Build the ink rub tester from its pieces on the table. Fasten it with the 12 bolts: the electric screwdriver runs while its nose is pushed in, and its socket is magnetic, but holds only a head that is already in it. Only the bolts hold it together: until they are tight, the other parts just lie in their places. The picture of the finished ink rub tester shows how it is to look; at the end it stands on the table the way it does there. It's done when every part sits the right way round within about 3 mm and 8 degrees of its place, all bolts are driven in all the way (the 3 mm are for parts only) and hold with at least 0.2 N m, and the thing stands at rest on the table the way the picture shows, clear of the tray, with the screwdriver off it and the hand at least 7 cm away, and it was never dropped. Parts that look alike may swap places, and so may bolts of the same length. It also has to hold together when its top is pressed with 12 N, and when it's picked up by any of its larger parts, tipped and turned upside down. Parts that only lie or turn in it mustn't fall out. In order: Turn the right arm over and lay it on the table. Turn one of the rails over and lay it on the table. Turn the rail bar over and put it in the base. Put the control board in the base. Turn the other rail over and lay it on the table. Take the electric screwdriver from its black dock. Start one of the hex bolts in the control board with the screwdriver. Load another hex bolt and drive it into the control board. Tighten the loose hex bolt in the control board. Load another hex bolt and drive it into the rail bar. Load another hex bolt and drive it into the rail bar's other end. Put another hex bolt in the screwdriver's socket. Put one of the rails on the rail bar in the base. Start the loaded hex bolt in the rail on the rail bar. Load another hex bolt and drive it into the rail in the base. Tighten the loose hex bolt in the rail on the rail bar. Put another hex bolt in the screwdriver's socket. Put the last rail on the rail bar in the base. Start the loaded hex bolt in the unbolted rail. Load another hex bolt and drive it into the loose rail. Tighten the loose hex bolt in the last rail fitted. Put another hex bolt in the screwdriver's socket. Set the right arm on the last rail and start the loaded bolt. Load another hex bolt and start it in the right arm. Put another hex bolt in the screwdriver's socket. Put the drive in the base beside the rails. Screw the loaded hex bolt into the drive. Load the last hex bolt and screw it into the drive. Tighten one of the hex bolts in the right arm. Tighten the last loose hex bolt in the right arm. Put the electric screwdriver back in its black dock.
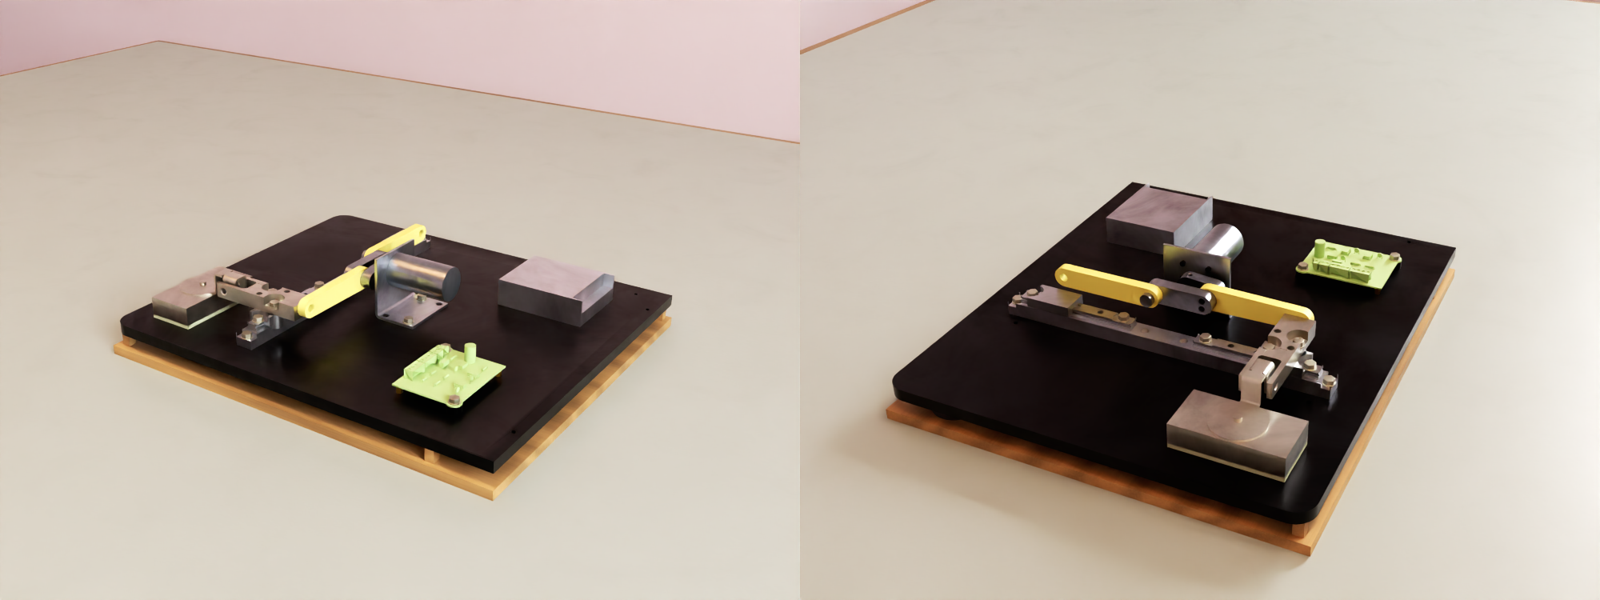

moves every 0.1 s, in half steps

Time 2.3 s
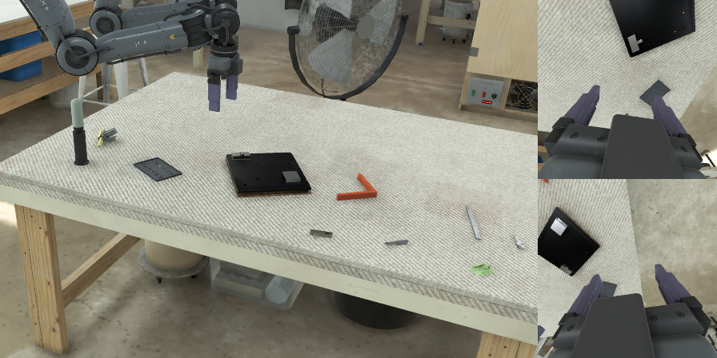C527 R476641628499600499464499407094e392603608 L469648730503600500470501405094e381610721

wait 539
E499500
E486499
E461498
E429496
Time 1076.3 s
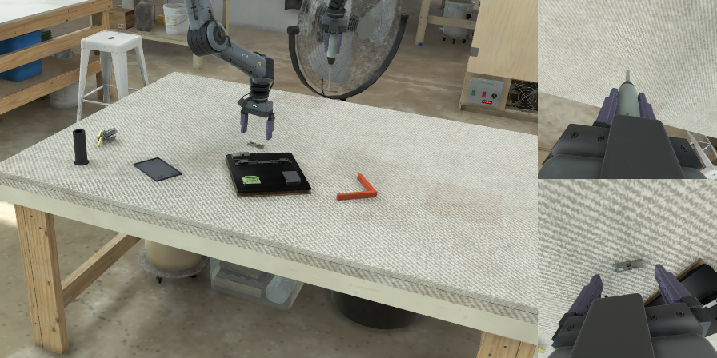C527 R499718760499600498587500451094e459613701 L563649823501600498401502516034e538542880

hold
hold
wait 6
R500504500500500500493
R500510500
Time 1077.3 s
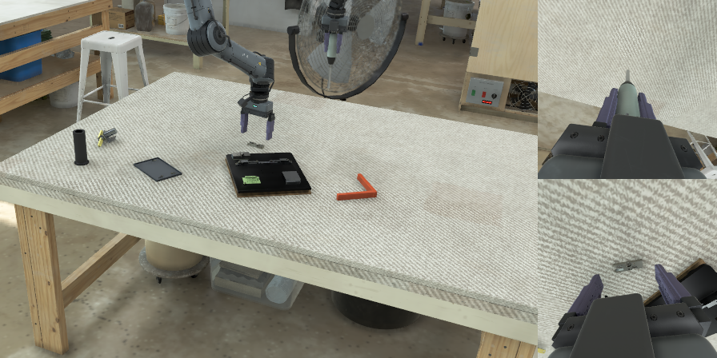C527 R499718760499600498587500451094e459613701 L563649823501600498401502516034e538542880

R502518500502500498478
R500528500
R500534500502500498496
R500528500
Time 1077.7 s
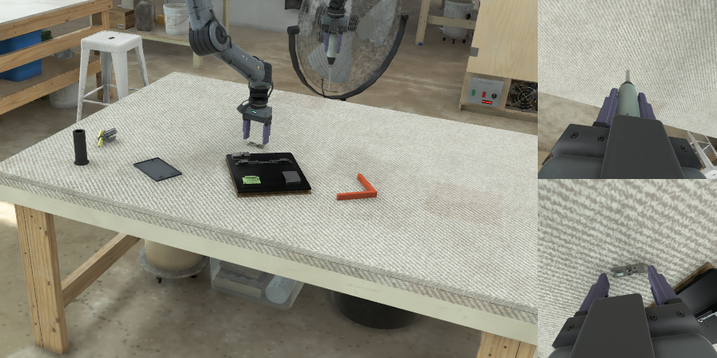C527 R499724760500600499587499451070e461613703 L563649823501600498401502516034e538542880

R502518500
R502510500500500498500
R500506500
R500506500
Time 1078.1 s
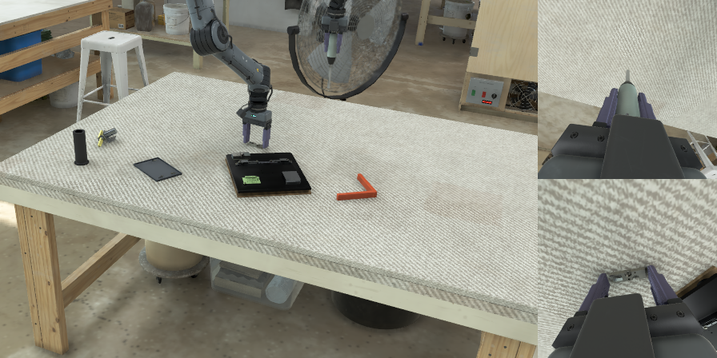C527 R499727760501600499587498451070e461613704 L563649823501600498401502516034e538542880

hold
R500502502
R500502500500500500460
R500502500500500500460
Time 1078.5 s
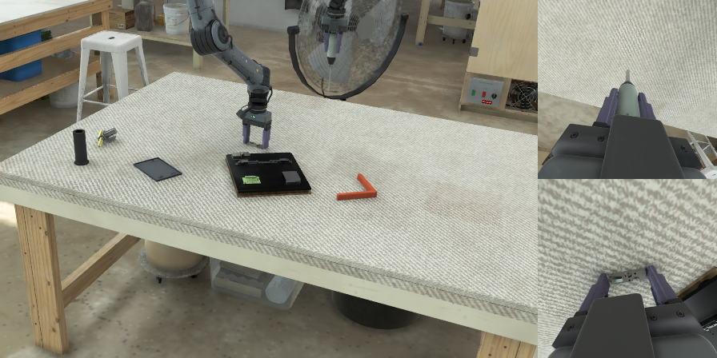C527 R499727760501600499587498451070e461613704 L563649823501600498401502516034e538542880

R500500500500500500460
R500500502500500500460
R500500500500500500490
R500500500500500500490
R500500500500500500490
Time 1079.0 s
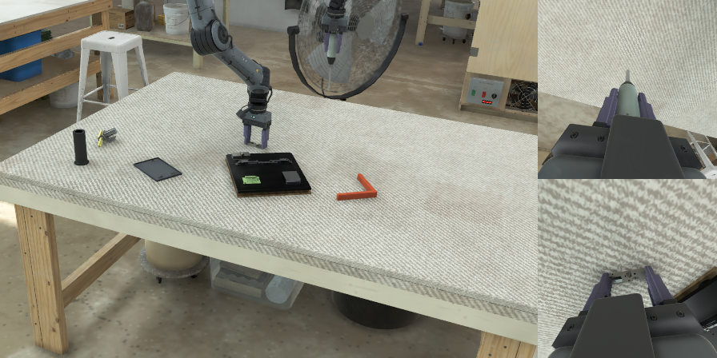C527 R499727760501600499587498451061e461613704 L563649823501600498401502516034e538542880

hold
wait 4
R502500500
hold
hold
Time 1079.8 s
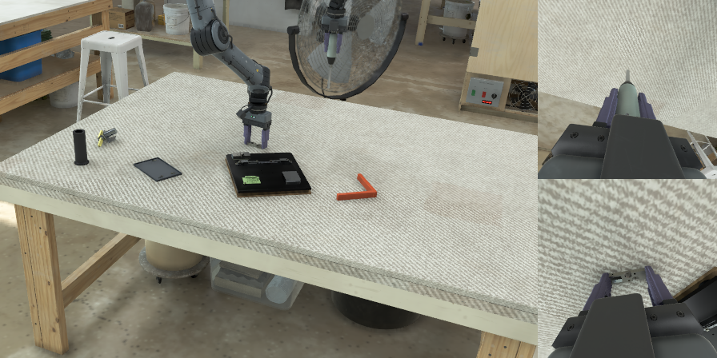C527 R499728760501600499587498451061e461613704 L563649823501600498401502516034e538542880

hold
hold
hold
hold
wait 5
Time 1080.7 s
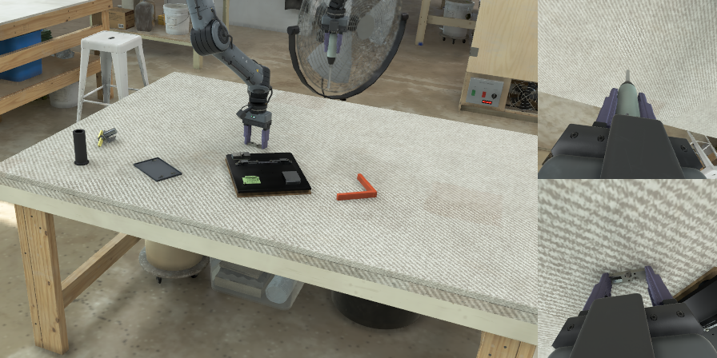C527 R499728760501600499587498451061e461613704 L563649823501600498401502516034e538542880

hold
hold
hold
hold
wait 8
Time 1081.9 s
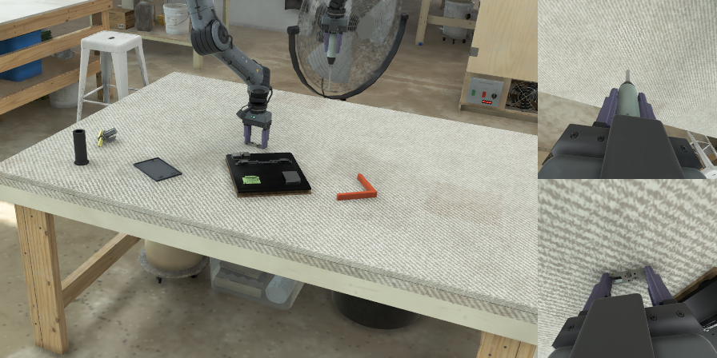C527 R499728760501600499587498451061e461613704 L563649823501600498401502516034e538542880

hold
hold
hold
hold
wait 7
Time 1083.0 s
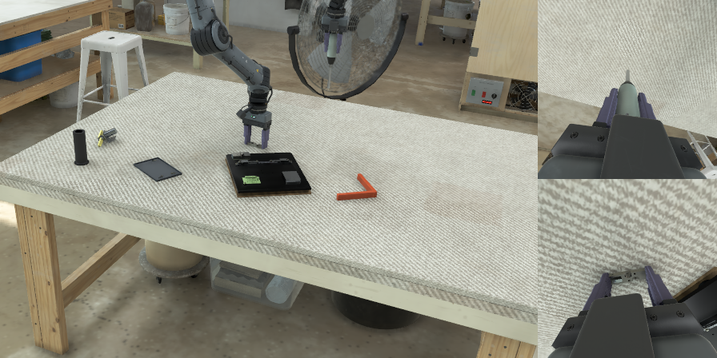C527 R499728760501600499587498451061e461613704 L563649823501600498401502516034e538542880

hold
hold
hold
hold
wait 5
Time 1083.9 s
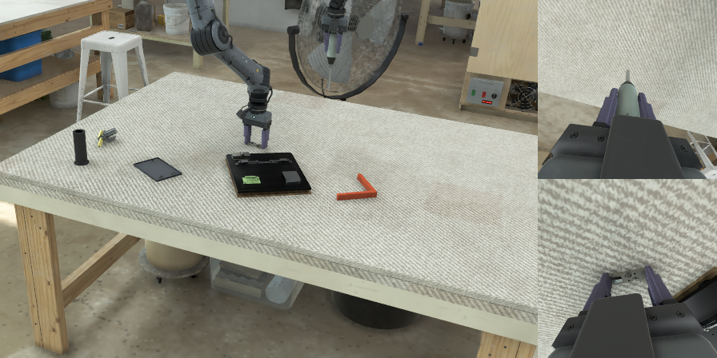C527 R499728760501600499587498451061e461613704 L563649823501600498401502516034e538542880

hold
hold
hold
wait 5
R500496500
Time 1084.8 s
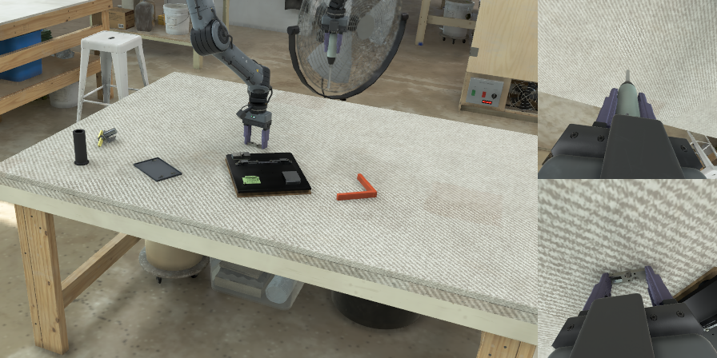C527 R499728760501600499587498451061e461613704 L563649823501600498401502516034e538542880

R500490500
R500478502
R500464502
R500450502
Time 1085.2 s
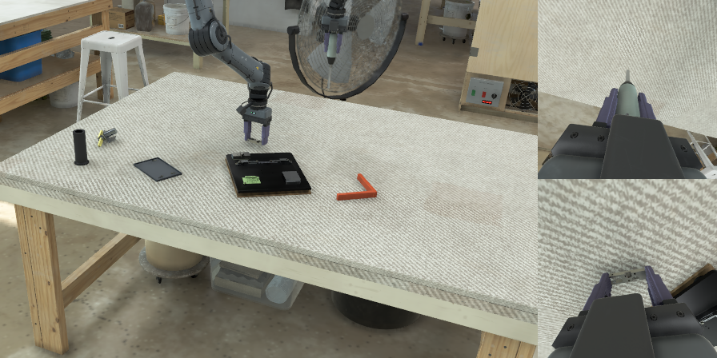C527 R499723760501600499587498451061e460613702 L563649823501600498401502516034e538542880

R498438502
R498434500
R498440502500500502500
R500452500e489500496
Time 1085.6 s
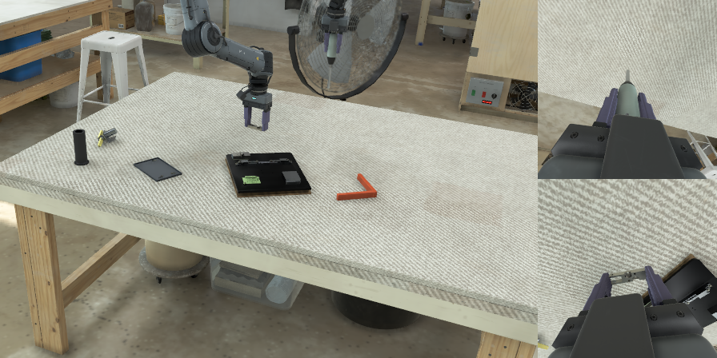C527 R498709760501600499587498451061e455613698 L563649823501600498401502516034e538542880

R502468500
R504482497
R500492500500500500500
hold
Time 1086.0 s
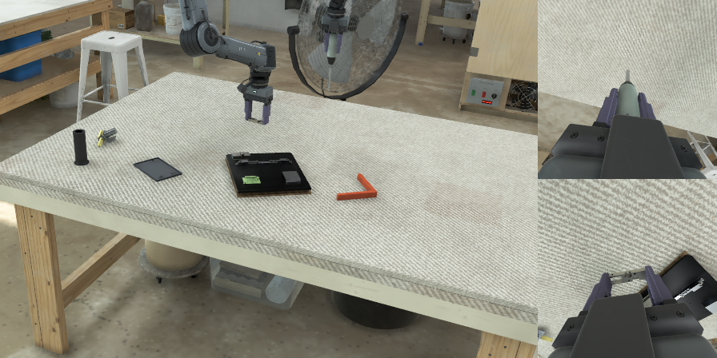C527 R499704760501600499587499451061e455613698 L563649823501600498401502516034e538542880

hold
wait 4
B500500499
B499497491
B496492477
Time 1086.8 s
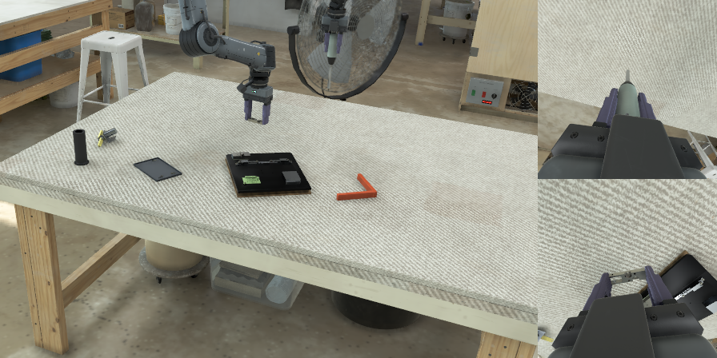C527 R498704760501600499587499450061e453613697 L564649822501600498401502517034e539542878

B493487462
B491484448
B490481438
B489479433
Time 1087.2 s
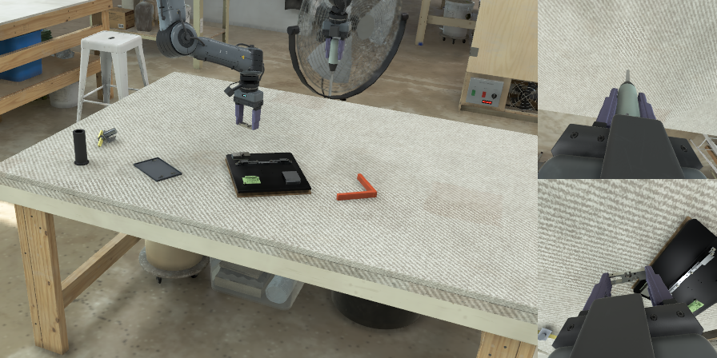C527 R489704745501600499578499438061e435613690 L563649797501600498405502531034e547542857

B488478432
B488479435
B490482441
B492485452
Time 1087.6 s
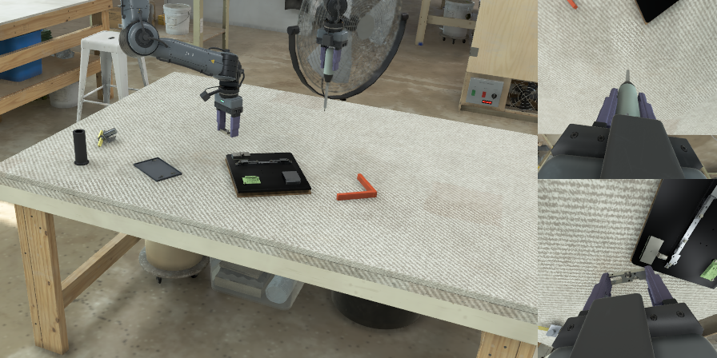C527 R472704728501600499564499423061e410613686 L555650764500600497413502550034e552542826

R504500502 B494489466
B497494482
hold
hold
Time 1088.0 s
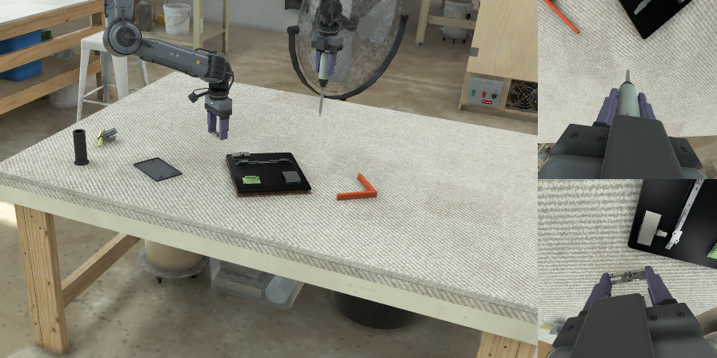C527 R466704724501600499559499419061e401613685 L552650754500600497417502555034e552542816

hold
hold
hold
hold
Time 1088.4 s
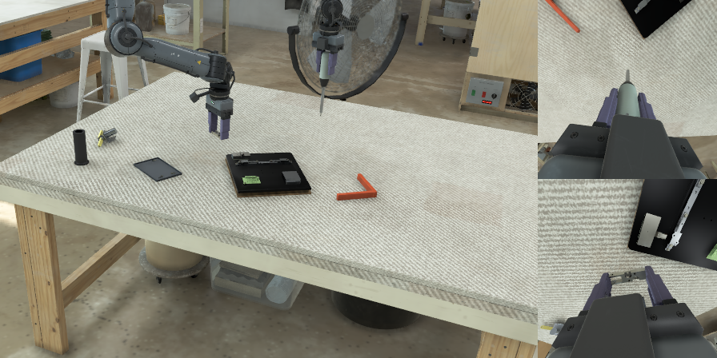C527 R467704724501600499559499419061e401613685 L552649755500600497417502555034e552542816

hold
hold
hold
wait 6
R505500496500502500500
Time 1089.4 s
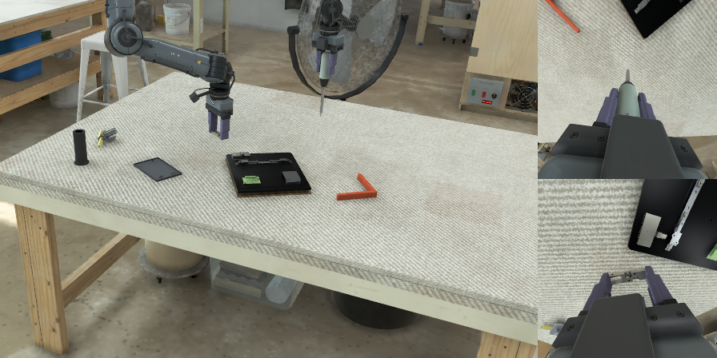C527 R467704724501600499559499419061e401613685 L552649755500600497417502555034e552542816

R513500491500506500500
R529502481500514500500
R549504469500526500500
R566506459500538500500
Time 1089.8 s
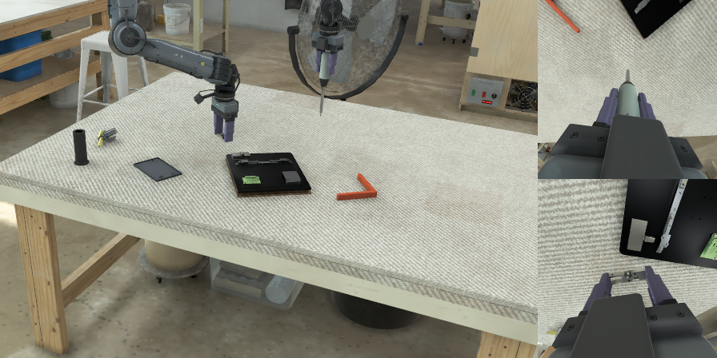C527 R473705720500600499549499413061e404614687 L552649755500600497417502555034e552542816

R579510452499542498500
R573518454499540498500
R553526464499528498500
R529532479500516500500
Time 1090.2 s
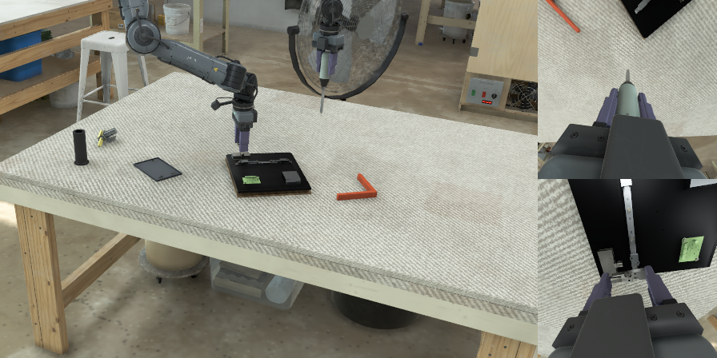C527 R487709711500600499523499403061e415613690 L552649755500600497417502555034e552542816

R511530492
R503522500499502498500
R500510500
R499502498
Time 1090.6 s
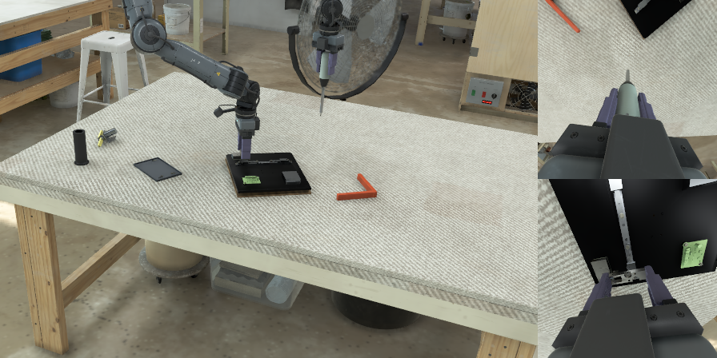C527 R489714710500600498520498402061e418612690 L552649755500600497417502555034e552542816

hold
hold
hold
hold
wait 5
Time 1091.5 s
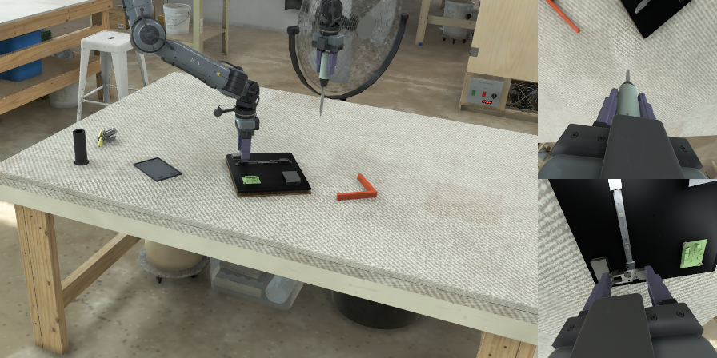C527 R489714710500600498520498402061e418612690 L552649755500600497417502555034e552542816

hold
hold
hold
hold
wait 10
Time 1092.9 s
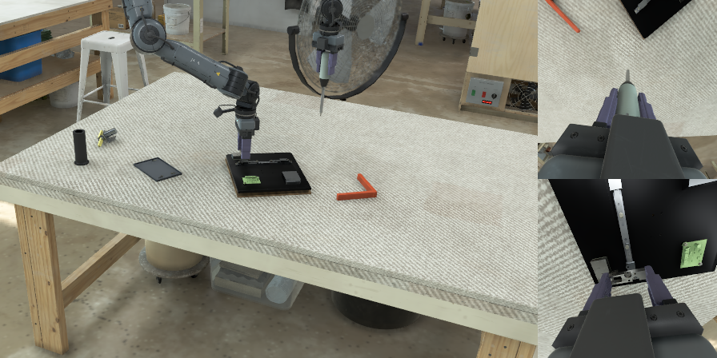C527 R489714710500600498520498402061e418612690 L552649755500600497417502555034e552542816

hold
hold
hold
hold
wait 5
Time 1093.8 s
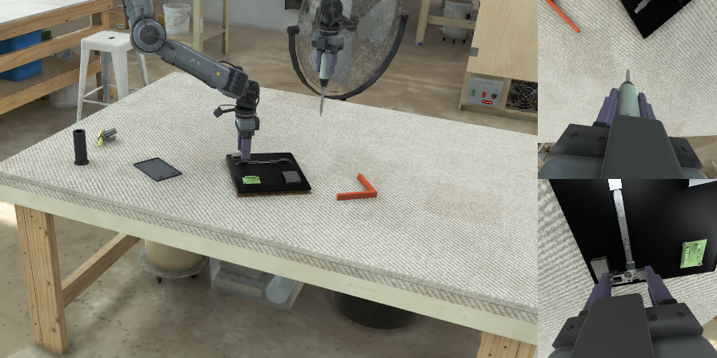C527 R489714710500600498520498402061e418612690 L552649755500600497417502555034e552542816

hold
hold
hold
hold
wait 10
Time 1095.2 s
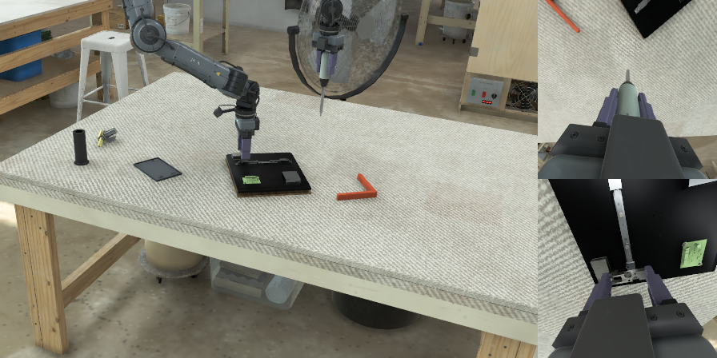C527 R489714710500600498520498402061e418612690 L552649755500600497417502555034e552542816

hold
hold
hold
hold
R500504500501500502500
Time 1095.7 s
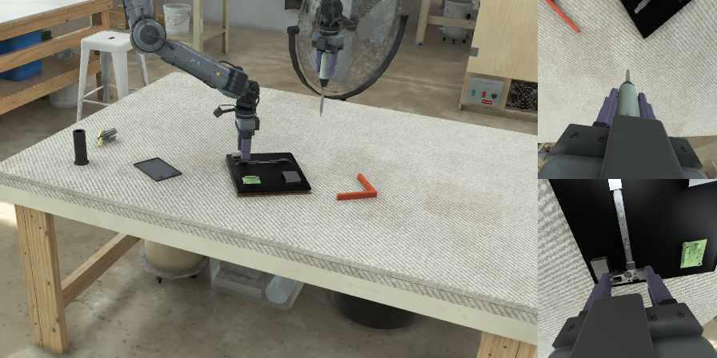C527 R489714710500600498520498402061e418612690 L552649755500600497417502555034e552542816

R500506500
R503504500
hold
R500500500
hold
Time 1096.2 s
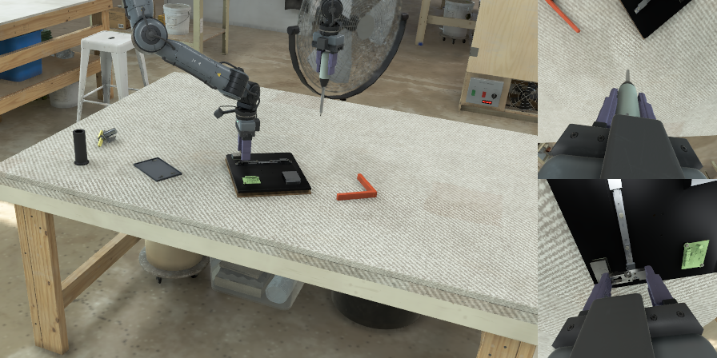C527 R489714710500600499520499402061e419612691 L552649755500600497417502555034e552542816

hold
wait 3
R501502502
R501504502
R501504502
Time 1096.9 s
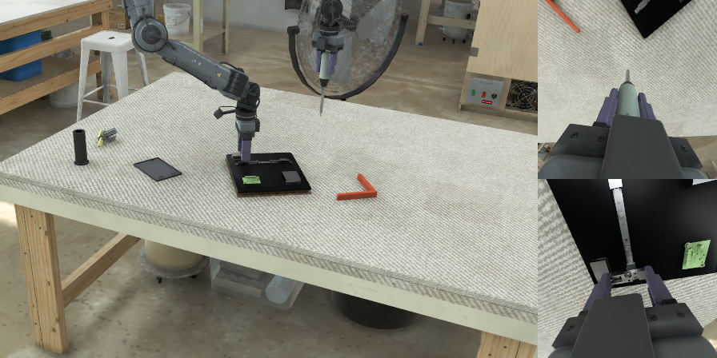C527 R489715710499600499520499402061e419612691 L552649755500600497417502555034e552542816

R500506500
R500506500
R500504500
hold
